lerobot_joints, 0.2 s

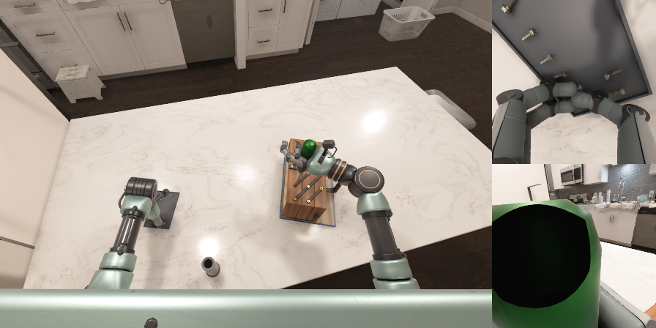R joints -5 14 107 92 -53 18, 519 -108 298, 57 82 -4, 82 -57 -2, 0, tips 0 6 137, 12 -31 60, -12 -31 61. L joints -2 10 90 -3 -89 49, 403 352 2, -2 22 -98, -66 -73 -15, 0, tips 0 6 127, 12 -5 128, -12 -5 129. Torso joints 796. Base. Head 0 56. Camera 122 1 786, 56 0 -83, 0 -100 0
{"right_j1.pos": -5.3, "right_j2.pos": 14.3, "right_j3.pos": 107.3, "right_j4.pos": 92.4, "right_j5.pos": -52.7, "right_j6.pos": 17.8, "right_grip.pos": 0, "right_thumb_x.pos": 0.0, "right_thumb_y.pos": 6.1, "right_thumb_z.pos": 136.6, "right_index_x.pos": 11.5, "right_index_y.pos": -30.6, "right_index_z.pos": 59.7, "right_middle_x.pos": -11.5, "right_middle_y.pos": -30.7, "right_middle_z.pos": 61.5, "left_j1.pos": -1.6, "left_j2.pos": 10.2, "left_j3.pos": 89.9, "left_j4.pos": -2.6, "left_j5.pos": -89.3, "left_j6.pos": 48.8, "left_grip.pos": 0, "left_thumb_x.pos": 0.0, "left_thumb_y.pos": 5.7, "left_thumb_z.pos": 127.4, "left_index_x.pos": 11.5, "left_index_y.pos": -5.2, "left_index_z.pos": 128.2, "left_middle_x.pos": -11.5, "left_middle_y.pos": -5.1, "left_middle_z.pos": 129.2, "t1.pos": 795.9, "forward.pos": 0.0, "left.pos": 0.0, "turn_left.pos": 0.0, "pan.pos": 0.1, "tilt.pos": 56.0}

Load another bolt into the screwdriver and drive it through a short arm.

{"right_j1.pos": -5.5, "right_j2.pos": 14.1, "right_j3.pos": 106.1, "right_j4.pos": 94.0, "right_j5.pos": -52.5, "right_j6.pos": 15.8, "right_grip.pos": 0, "right_thumb_x.pos": 0.0, "right_thumb_y.pos": 18.0, "right_thumb_z.pos": 130.3, "right_index_x.pos": 10.5, "right_index_y.pos": 11.3, "right_index_z.pos": 20.7, "right_middle_x.pos": -10.5, "right_middle_y.pos": 11.2, "right_middle_z.pos": 20.5, "left_j1.pos": -1.5, "left_j2.pos": 10.1, "left_j3.pos": 89.5, "left_j4.pos": -2.8, "left_j5.pos": -89.3, "left_j6.pos": 48.7, "left_grip.pos": 0, "left_thumb_x.pos": 0.0, "left_thumb_y.pos": 5.7, "left_thumb_z.pos": 127.9, "left_index_x.pos": 11.5, "left_index_y.pos": -4.0, "left_index_z.pos": 129.0, "left_middle_x.pos": -11.5, "left_middle_y.pos": -4.4, "left_middle_z.pos": 128.7, "t1.pos": 795.3, "forward.pos": 0.0, "left.pos": 0.0, "turn_left.pos": 0.0, "pan.pos": 0.1, "tilt.pos": 56.1}
